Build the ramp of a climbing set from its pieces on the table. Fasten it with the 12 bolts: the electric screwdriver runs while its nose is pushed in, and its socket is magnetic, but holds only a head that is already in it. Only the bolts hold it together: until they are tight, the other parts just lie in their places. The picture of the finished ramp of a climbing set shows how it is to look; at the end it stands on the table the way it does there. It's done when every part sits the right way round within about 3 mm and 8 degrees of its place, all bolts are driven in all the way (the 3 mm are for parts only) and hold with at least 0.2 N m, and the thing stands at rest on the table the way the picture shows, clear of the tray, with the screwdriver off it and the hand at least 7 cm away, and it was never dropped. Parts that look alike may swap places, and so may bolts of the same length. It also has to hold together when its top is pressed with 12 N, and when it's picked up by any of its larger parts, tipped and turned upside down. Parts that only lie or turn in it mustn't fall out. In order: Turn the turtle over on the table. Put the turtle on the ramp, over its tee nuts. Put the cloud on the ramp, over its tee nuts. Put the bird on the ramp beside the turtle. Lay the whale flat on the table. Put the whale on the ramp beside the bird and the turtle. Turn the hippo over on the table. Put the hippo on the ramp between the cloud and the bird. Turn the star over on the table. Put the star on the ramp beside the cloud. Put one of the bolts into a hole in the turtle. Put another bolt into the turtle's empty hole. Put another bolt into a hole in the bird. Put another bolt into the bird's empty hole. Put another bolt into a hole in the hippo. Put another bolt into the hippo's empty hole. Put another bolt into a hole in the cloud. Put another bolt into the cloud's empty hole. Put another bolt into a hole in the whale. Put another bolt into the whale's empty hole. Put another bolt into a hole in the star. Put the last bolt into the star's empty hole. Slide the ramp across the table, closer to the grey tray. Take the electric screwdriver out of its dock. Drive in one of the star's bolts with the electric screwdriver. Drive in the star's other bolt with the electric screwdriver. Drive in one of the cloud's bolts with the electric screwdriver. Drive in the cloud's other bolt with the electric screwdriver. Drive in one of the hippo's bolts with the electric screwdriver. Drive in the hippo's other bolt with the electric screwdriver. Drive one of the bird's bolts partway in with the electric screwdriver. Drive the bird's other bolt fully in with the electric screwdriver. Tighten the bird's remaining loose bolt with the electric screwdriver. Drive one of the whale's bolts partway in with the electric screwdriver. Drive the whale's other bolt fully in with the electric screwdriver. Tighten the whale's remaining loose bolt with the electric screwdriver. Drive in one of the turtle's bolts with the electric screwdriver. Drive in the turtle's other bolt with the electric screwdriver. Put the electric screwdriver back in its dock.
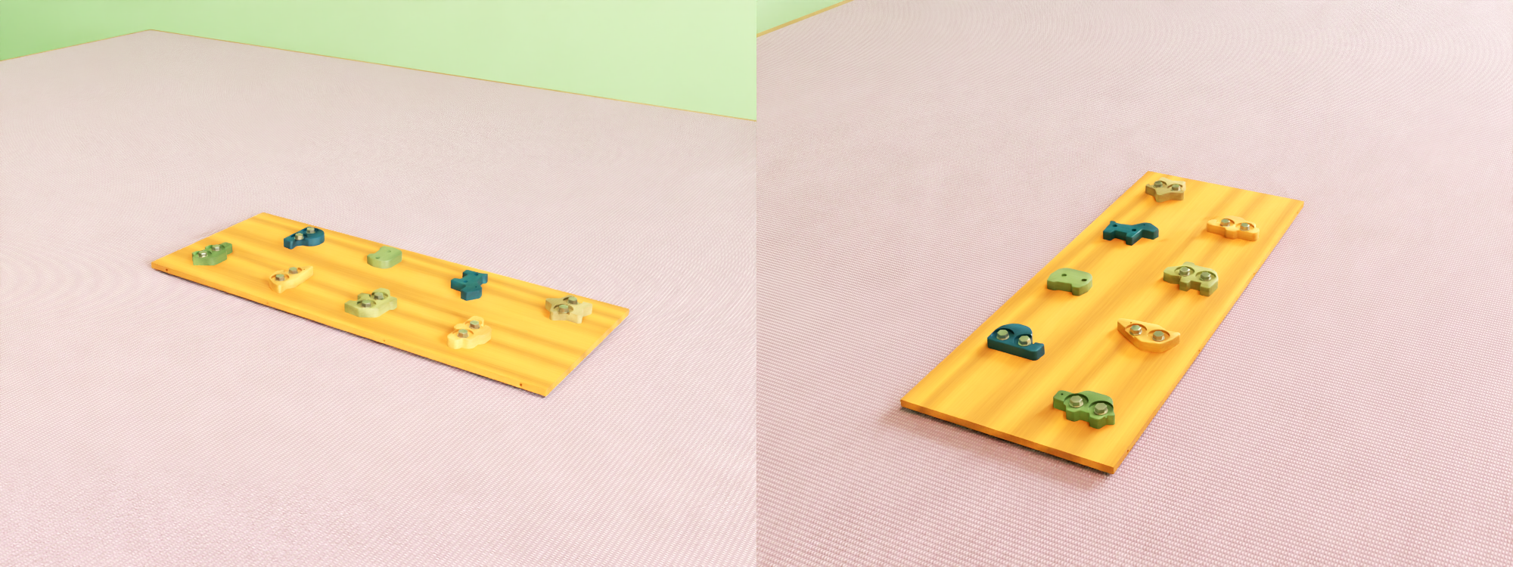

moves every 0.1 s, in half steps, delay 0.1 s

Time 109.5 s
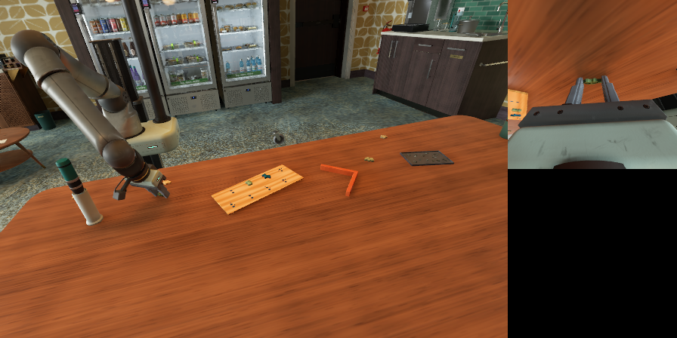C532 R411629423514590541405500532034e351511438

R500510500
R499506498
hold
hold
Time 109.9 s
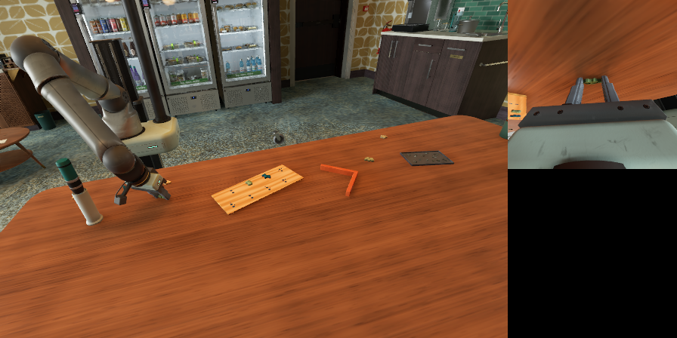C532 R412631423514589543405500532034e351515436

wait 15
R500500500500500500513
hold
hold
hold
